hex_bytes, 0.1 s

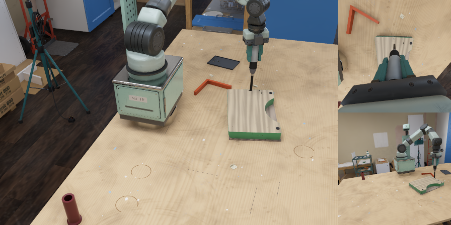R 320 766 1434, 1 100 -2, 99 0 11, 32. Camera 1749, -3 58 81, 100 5 0

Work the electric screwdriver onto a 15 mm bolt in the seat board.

8397FF7FF800800800FFF
